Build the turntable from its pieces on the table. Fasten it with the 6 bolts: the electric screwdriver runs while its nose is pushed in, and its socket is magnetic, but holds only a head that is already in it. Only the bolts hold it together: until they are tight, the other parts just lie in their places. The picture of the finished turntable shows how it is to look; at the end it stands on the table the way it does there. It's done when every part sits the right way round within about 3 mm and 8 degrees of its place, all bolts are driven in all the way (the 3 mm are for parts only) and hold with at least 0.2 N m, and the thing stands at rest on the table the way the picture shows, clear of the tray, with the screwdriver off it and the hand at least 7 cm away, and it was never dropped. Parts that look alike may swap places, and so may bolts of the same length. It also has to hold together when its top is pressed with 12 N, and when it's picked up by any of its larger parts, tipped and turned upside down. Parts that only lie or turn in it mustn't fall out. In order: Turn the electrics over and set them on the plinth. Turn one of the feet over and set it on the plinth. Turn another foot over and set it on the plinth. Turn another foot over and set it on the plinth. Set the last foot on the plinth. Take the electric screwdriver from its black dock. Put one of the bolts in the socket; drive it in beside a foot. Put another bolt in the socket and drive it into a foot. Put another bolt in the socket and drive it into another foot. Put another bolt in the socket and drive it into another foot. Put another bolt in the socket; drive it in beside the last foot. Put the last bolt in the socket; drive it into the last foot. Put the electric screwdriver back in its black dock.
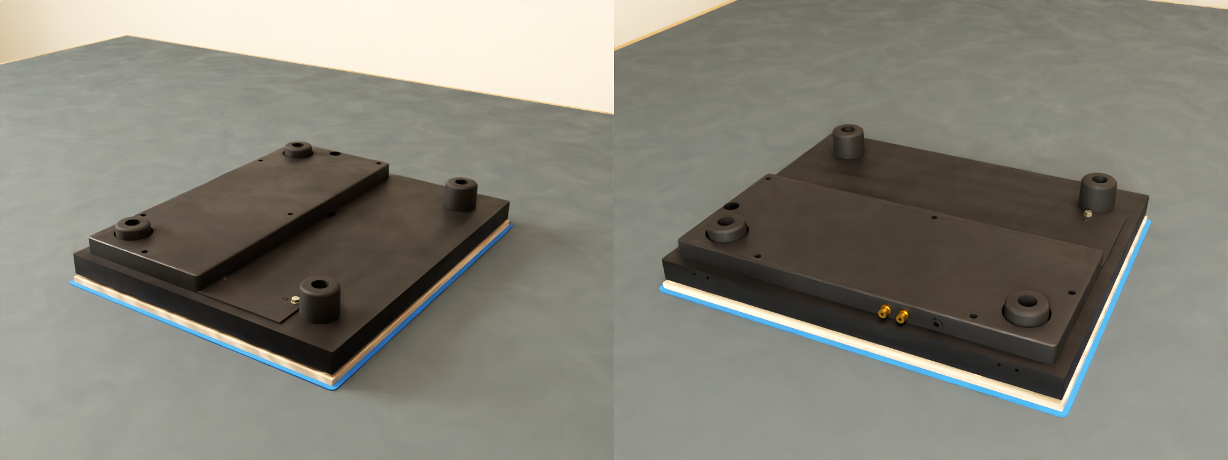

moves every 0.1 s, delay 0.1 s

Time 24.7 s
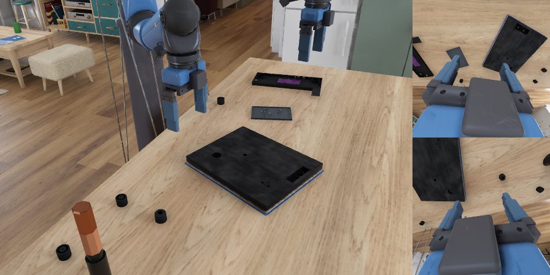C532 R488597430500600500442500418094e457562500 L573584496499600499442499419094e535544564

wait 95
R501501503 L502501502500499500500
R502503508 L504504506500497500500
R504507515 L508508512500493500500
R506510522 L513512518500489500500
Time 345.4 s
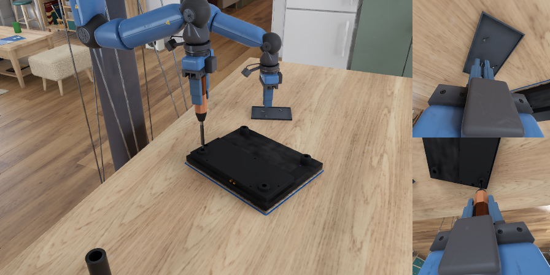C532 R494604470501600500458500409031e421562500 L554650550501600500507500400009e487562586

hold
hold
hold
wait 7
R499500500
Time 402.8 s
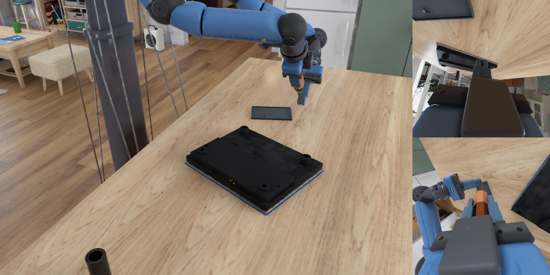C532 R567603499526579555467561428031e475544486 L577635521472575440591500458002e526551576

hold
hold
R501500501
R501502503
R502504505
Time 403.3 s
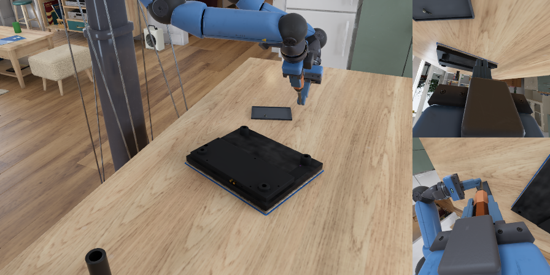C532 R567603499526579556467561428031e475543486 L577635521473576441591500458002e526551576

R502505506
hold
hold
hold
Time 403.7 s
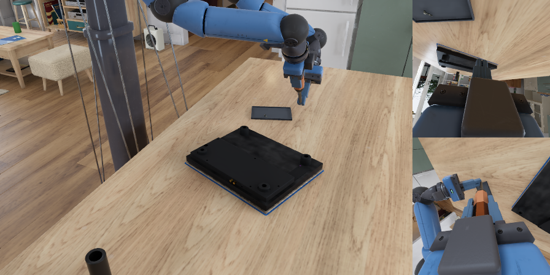C532 R568604500525579555467561428031e476543486 L577635522473576441591500458001e526551576

hold
R499501501
R498499500
R499499500
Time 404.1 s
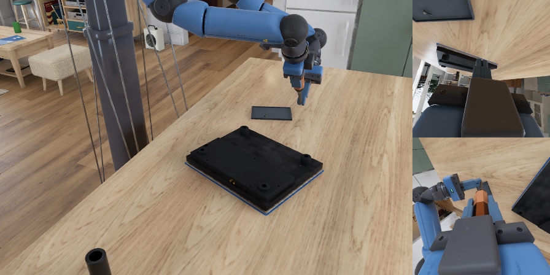C532 R567604500526579556467561428031e476543486 L577635521473576441591500458002e526551576

hold
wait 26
L499499499499500500514
L499499499499500500508
hold
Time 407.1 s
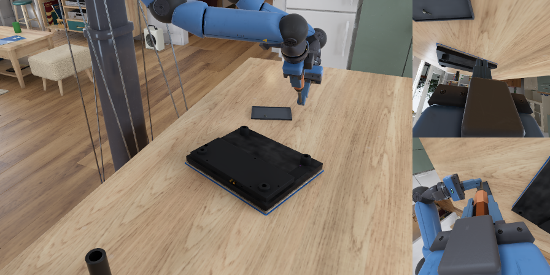C532 R567604499526579556467561428031e476543486 L577635521473576441591500458002e526551576

hold
hold
hold
hold
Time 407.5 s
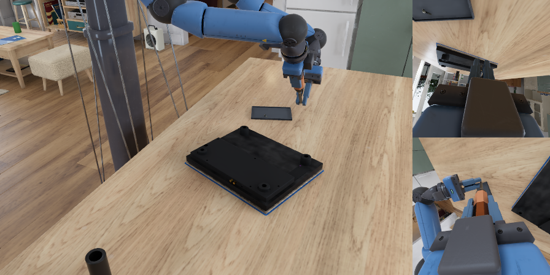C532 R567604499526579555467561428031e475543486 L577635521473576440591500458009e526551576

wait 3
R499499501
R499497500
R498495498
R498493495500500500500
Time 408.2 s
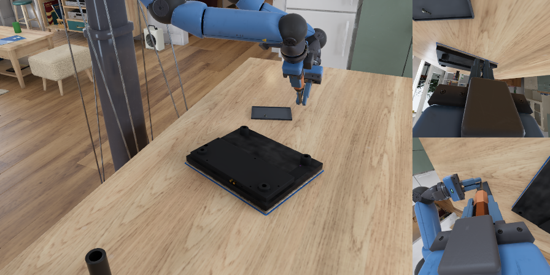C532 R567604499526579555467561428031e475543486 L577635521473575440591500458009e526551576

R498490491499500501500 L500500500500501500500
R498487483496499502500 L499500500500503498500
R498486476492498503500 L497500501501507495500
R498485468488498504500 L494501503501513491500
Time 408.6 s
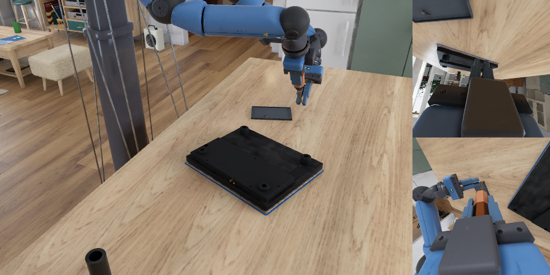C532 R566599494524582552466557425031e475543485 L577635521472576441589498455009e526551575

R497485461484498506500 L492500503501519487500
R499482455481499507500 L489500505501526484500
R501480452479500509500 L487500507501532481500
R501480453480501509500 L486500509502536479500
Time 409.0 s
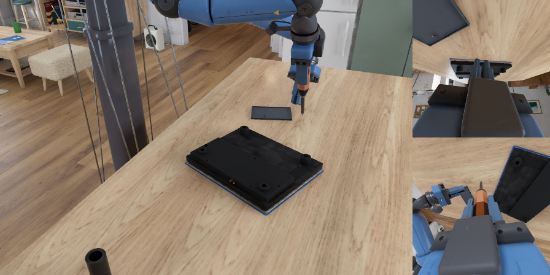C532 R566593476514595530463533413031e480539482 L573635523472583452567481428009e521553575

R499481458482501508500 L486500509503537480500
R497484465486502507500 L485499510503538481500
R496485472490502505500 L482497512503539482500
R495489481493501503500 L481496513504540483500
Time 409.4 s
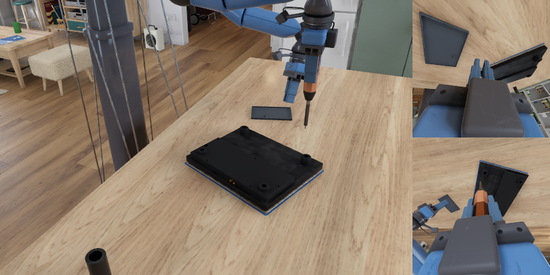C532 R565586458502600506459506409031e487531480 L566635527477593470509472405009e511557576

R497494490496500501500 L481494512505540484500
R499497496 L481493513506539485500
R499498499499501500500 L482493514507538486500
R500498500 L485493512506533489500
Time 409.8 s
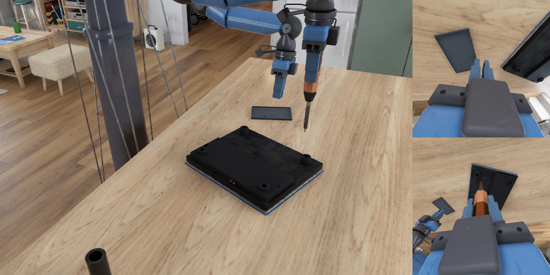C532 R564584454500600501458501409031e488530478 L558633533489599488447484416009e498561580

R500498501500500500500 L489494510505526491500
L493496508504519494500
L495497505503513496500
L497498502502507498500
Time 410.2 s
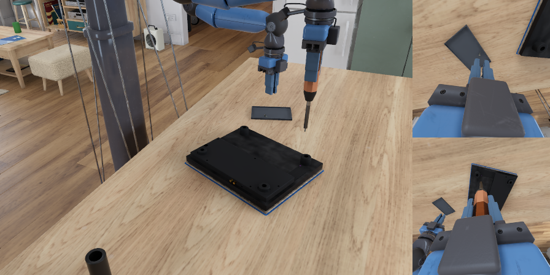C532 R564584454500600500458500409031e488530479 L554631537499600498420498441009e489562584

L498500501
hold
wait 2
R499499500
R499504500e500505500 L499505500e500505500
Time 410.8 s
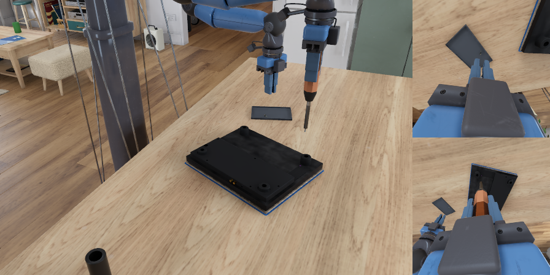C532 R564584454500600500458500409031e488530479 L553631537500600499417500444009e488562585

R500512500e501513500 L499513500e500513500
R500519500e501521500 L500520500e499522500
R500523500e501526500 L500525500e500527500
R500526500e500529500 L500527500e499529500
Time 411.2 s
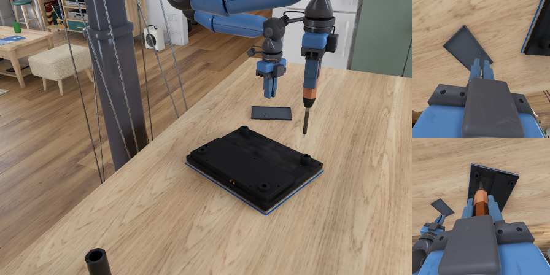C532 R564589454500600500458500409031e488535479 L553636537500600499417500444009e488567585

R500526500e501530500 L500526500e499531501
R500522500e502528500 L500523500e499530501
R499515500e502524500 L500517501e499526501
R500507500e502516500 L500509501e499518501
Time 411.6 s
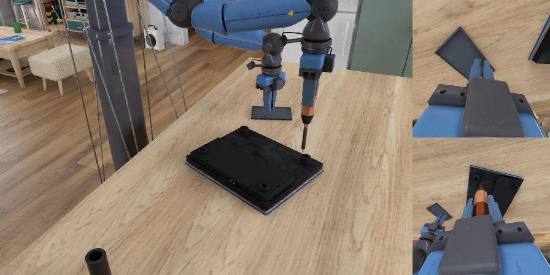C532 R564601454501600500458500409031e487546479 L553648537500600499417500444009e489577584

R500501500
L499500500
R499499501
hold
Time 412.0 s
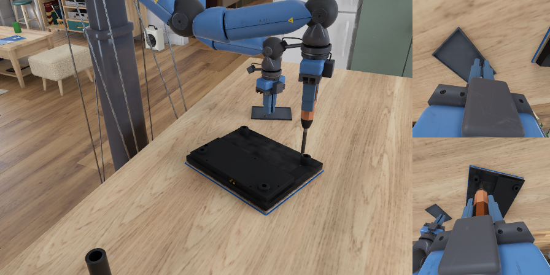C532 R564603454500600500458500409031e488550478 L553650537500600499417499444009e488582585

hold
hold
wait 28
R500499500
R500502500
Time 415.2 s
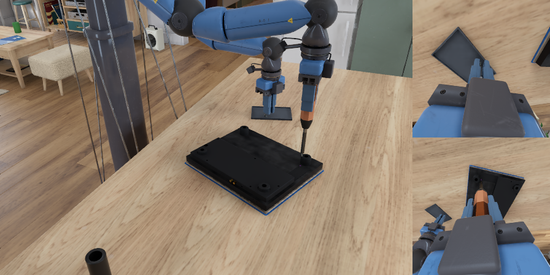C532 R564604454500600500458500409031e488550479 L553650537500600499417499444009e488582585

R499504500
R499505500
R499505500
R499505500
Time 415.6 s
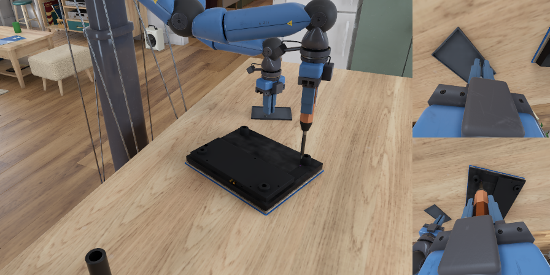C532 R564606454500600500458500409031e487550479 L553650537500600499417499444009e488582585

R499505500
R500505500
R500505500
R499505500
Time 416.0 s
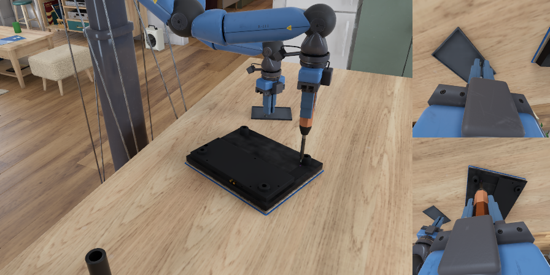C532 R564609454500600500458500409031e487550479 L553650537500600499417499444009e488582585

R499505500
R500505500
R500505501
R499505501
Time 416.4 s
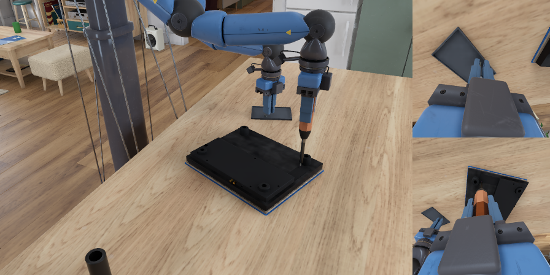C532 R564612454500600500458500409031e487550478 L553650537500600499417499444009e488582585

R499505500
R499505500
R499507500
R499509500
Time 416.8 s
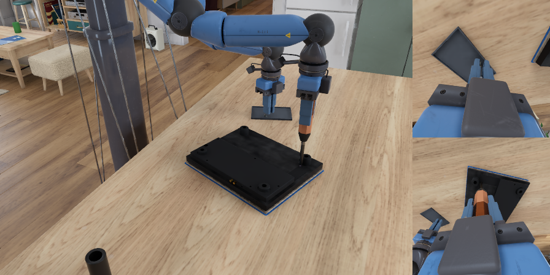C532 R564614454500600500458500409031e487550478 L553650537500600499417500444009e488582585

R500510500
R501500499
hold
hold
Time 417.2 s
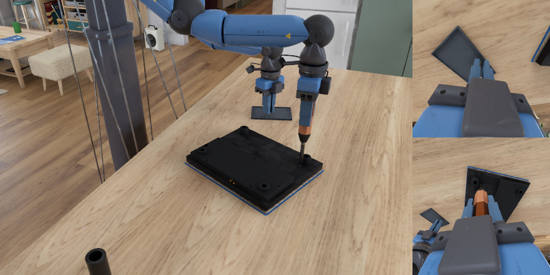C532 R564614454500600500458500409031e488549478 L553650537500600499417500444009e488582585

R500502500
hold
hold
hold
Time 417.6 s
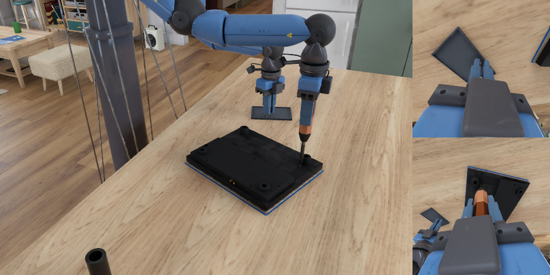C532 R564614454500600501458500409031e488549478 L553650537500600499417500444009e488582585

hold
hold
hold
hold
hold
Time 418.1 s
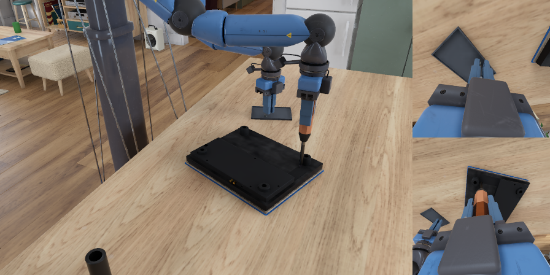C532 R564614454500600500458500409031e488549478 L553650537500600499417500444009e488582585

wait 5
R500503500
R500505500
R500505500
R500505500
R500506500
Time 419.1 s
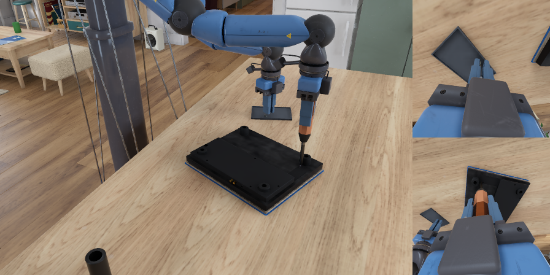C532 R564614454500600500458500409031e488549478 L553650537500600499417500444009e488582585

R500506500
R500506500
R500507500
hold
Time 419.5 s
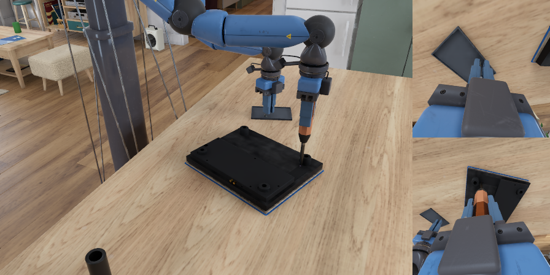C532 R564614454500600500458500409031e488549478 L553650537500600499417500444009e488582585

hold
hold
R500508500
hold
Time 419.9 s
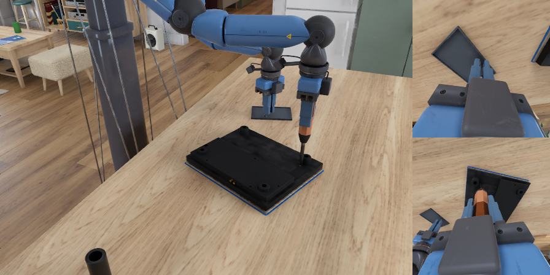C532 R564615454500600500458500409031e488549478 L553650537500600499417500444009e488582585

hold
hold
hold
hold
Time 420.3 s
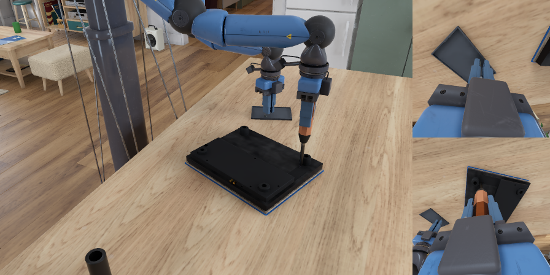C532 R564615454500600500458500409031e489548478 L553650537500600499417500444009e488582585

R499508500
hold
hold
hold
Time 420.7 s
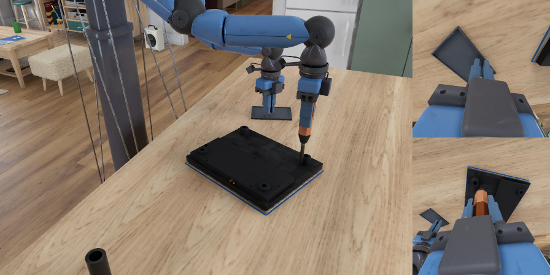C532 R564615454500600500458500409031e488549478 L553650537500600499417500444009e488582585

hold
hold
hold
R500508500
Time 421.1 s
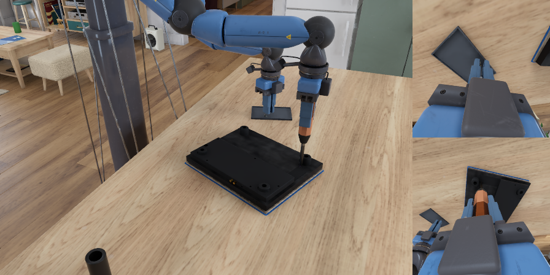C532 R564615454500600500458500409031e488549478 L553650537500600499417500444009e488582585

hold
hold
hold
hold
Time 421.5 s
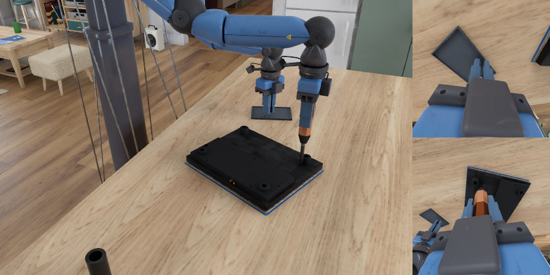C532 R564615454500600500458500409031e489548478 L553650537500600499417500444009e488582585

R499508500
hold
hold
R500508500
